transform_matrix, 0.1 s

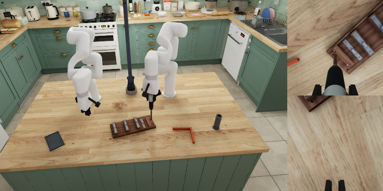R 427 -292 164, 1 0 -100, 94 -35 1, 8. L 447 136 267, 3 -1 -100, -49 -87 0, 34. Camera 1444 44 1028, -80 4 -60, 7 100 -3
right matrix: 0.348 0.937 0.008 0.427 0.937 -0.348 0.003 -0.292 0.006 0.006 -1.000 0.164; gripper: 0.008
left matrix: 0.871 -0.490 0.028 0.447 -0.490 -0.872 -0.012 0.136 0.031 -0.003 -1.000 0.267; gripper: 0.034

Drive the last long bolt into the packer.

right matrix: 0.347 0.938 0.006 0.427 0.938 -0.347 0.006 -0.292 0.008 0.004 -1.000 0.164; gripper: 0.009
left matrix: 0.871 -0.490 0.032 0.448 -0.490 -0.872 -0.011 0.137 0.033 -0.006 -0.999 0.256; gripper: 0.000
